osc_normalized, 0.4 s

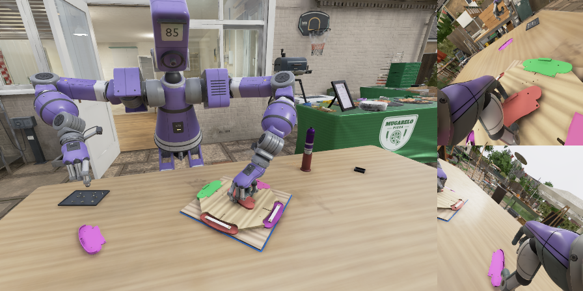R 428 -297 144, 24 8 -97, 91 33 26, 37, tips 15 11 114, 15 83 114, 6 43 75, -10 40 66. L 477 197 24, -1 2 -100, -30 95 2, 37, tips 15 -11 113, 15 -83 114, 6 -44 74, -10 -40 66. Base. Camera 1045 -15 464, -91 20 -36, 23 97 -3

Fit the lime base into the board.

[0.000, 0.000, 0.000, 0.000, 0.000, 0.000, 0.24, 0.000, 0.000, 0.000, 0.000, 0.000, 0.000, 0.000, 0.000, 0.000, 0.000, 0.000, 0.000, 0.004, 0.000, -0.035, 0.000, 0.000, 0.000, 0.22, 0.000, 0.000, 0.000, 0.000, 0.000, 0.000, 0.000, 0.000, 0.000, 0.000, 0.000, 0.000, 0.000, 0.000, 0.000]
